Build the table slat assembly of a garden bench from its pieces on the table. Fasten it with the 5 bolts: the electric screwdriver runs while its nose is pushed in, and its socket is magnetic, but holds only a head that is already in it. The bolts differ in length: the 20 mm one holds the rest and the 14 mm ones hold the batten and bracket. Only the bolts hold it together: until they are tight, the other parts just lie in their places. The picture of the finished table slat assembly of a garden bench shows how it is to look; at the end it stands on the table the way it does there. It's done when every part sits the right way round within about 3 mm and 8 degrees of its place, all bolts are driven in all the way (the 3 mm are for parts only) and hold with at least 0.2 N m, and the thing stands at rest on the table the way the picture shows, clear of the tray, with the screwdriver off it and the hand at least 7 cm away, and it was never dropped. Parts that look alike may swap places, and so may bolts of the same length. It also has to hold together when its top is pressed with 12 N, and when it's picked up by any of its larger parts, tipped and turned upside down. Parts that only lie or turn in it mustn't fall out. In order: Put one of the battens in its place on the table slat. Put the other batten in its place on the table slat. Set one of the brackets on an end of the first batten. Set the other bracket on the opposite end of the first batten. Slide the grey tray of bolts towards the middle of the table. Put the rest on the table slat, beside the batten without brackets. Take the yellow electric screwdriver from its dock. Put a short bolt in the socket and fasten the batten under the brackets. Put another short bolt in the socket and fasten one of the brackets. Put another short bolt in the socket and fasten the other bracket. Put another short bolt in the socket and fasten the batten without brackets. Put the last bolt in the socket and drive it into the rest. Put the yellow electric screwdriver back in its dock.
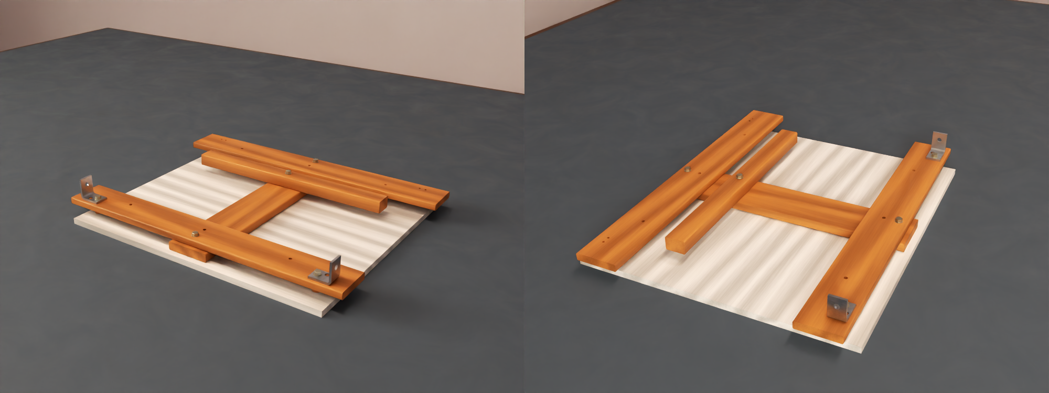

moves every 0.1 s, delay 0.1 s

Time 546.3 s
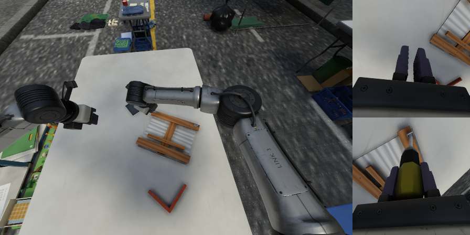C562 R470627331506594533552469580032e545573296 L419606302500597526600500501013e358581240 E500562

R500492499
R500494500
hold
hold
R500499500501500500500
hold
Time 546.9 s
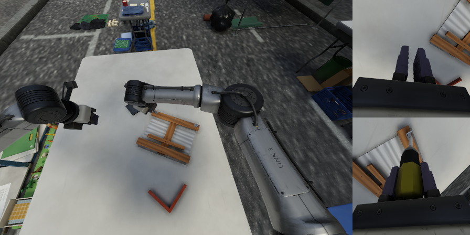C562 R470625331507594533552469579032e545572296 L419607302500597526600500500013e358581240 E500562

hold
hold
hold
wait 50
R500496500 L500502503500499500500
R501493500 L501505506
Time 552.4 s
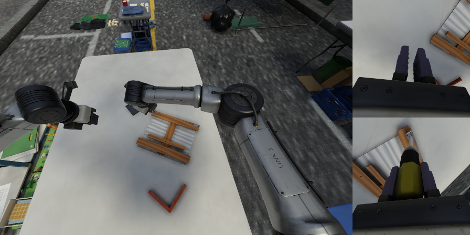C562 R470625331507594533552468579032e546572296 L419607302500597526600500501013e358581240 E500562

R507487500499502501500 L503511514499497499500
R514481499498504501500 L505517522497495499503
R523476497496506502500 L507523530496493499500
R531474496495508504500 L508527536496492498500
R539476494493510504500 L508530540496491498495
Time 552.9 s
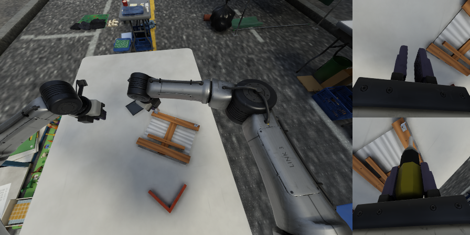C562 R477617329506596529558473577032e551569297 L421615312500598522600498509016e362586247 E500562

R543478492492511504500 L508531541496490498494
R546480492492512504500e546493497 L508531541496490499500
R548482492492513504500 L507531540496490499504e527515527
R549485493491513504500 L508532540496490499500
R549486493491513504500 L507531541496490499500
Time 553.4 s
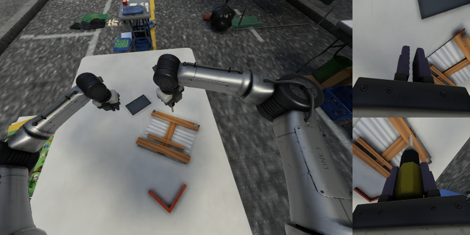C562 R499606325503599515574488566032e574565296 L425631333500599513596497526010e374596261 E500562

R546492493491512503500 L508533541496490499500
R540493493492511502500 L508530539496490499500
R530496495494508501500 L508530539496491499503
R519497497496506501500 L506529540497491500500
R510498499 L506527538497491500496
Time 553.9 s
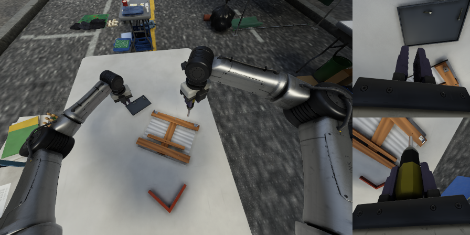C562 R520603322500600500586500551032e595566291 L429649355500600504590498544013e398602278 E500562

L506523533497492500500
L505518525498494500500
L503512517499496501500
L500506509
hold
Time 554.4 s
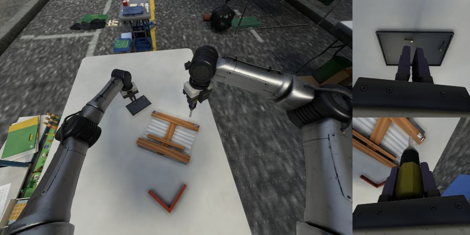C562 R521603322500600500586500551032e596566290 L431658366500600500585500553008e415601287 E500562

L499500501
hold
hold
hold
hold
